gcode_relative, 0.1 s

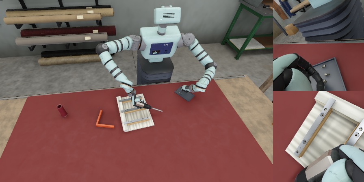R 552 -226 97, 27 88 -39, 21 -45 -87, 25, tips 13 20 104, 18 60 105, 3 56 105. L 402 171 16, -23 16 -96, 58 81 0, 0, tips 15 -33 90, 16 -44 92, 6 -38 53. Base. Camera 1181 -383 981, -65 11 -75, 15 99 1

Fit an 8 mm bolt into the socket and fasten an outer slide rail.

T1 G91 G1 X0.0 Y0.0 Z0.0 A0.0 B0.0 C0.0 S10.5
T2 G91 G1 X5.9 Y-4.6 Z0.4 A0.1 B-0.2 C3.2 S0.0
